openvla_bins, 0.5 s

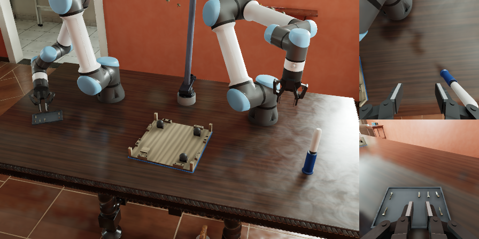R -702 -67 1926, 24 88 -40, -96 16 -24, 21. L 444 -80 1546, -1 83 56, 94 19 -27, 56. Camera 1075, 1 -83 -56

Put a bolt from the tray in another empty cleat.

135 146 113 128 129 129 31 128 128 128 128 128 128 166
